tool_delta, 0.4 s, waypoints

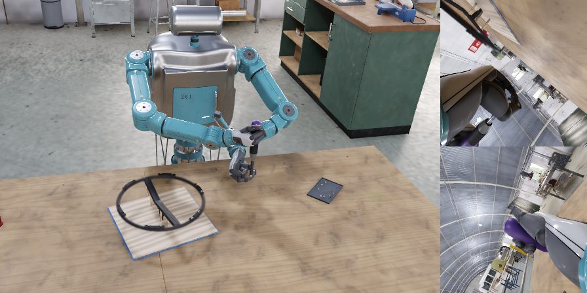R 211 752 1380, 89 -40 23, 25 2 -97, 0, tips 65 96 78, 21 30 78, 5 27 64. L 168 959 1361, 69 -3 -72, 72 -11 69, 0, tips 18 -41 106, 19 -53 107, 7 -45 62. Base. Camera 1093, 3 52 85, 100 -5 0

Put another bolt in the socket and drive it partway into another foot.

R498502501500499500500t499499502i501501488m501506493 L500500500t500498499i501504497m500500500 B500500500
